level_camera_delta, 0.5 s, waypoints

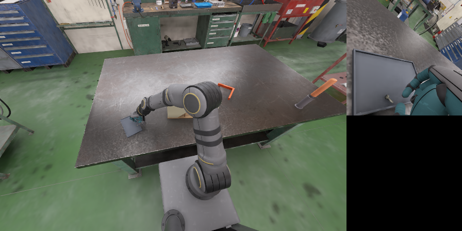R -222 612 399, 0 100 0, -96 0 29, 5, tips 14 27 90, 15 52 92, 6 37 62. Base. Camera 1390, 0 80 59, 100 0 0

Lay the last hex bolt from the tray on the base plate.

R499514493499483494499t500501500i500500500m500500500
